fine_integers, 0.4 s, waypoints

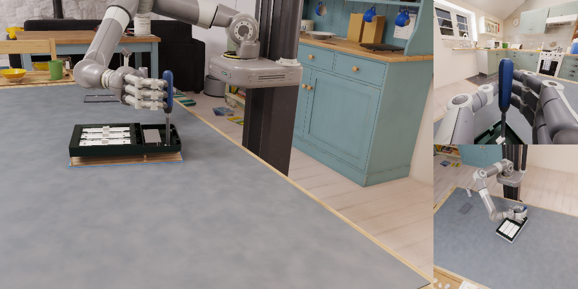R 476 351 199, -61 79 -3, 79 61 -1, 21, tips 0 -24 176, 30 20 178, 0 20 178, -30 20 177. Base. Camera 809 1403 490, -40 -84 -37, -91 41 5
47600,35072,19883,-7355,-14745,-6993,2092,0,-2437,17575,3034,1979,17802,0,1985,17801,-3034,2035,17740,0,0,0

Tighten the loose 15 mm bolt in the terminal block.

47610,35080,19817,-7358,-14748,-6990,582,0,-495,16847,3034,976,17495,0,575,17304,-3034,949,17371,2,0,4
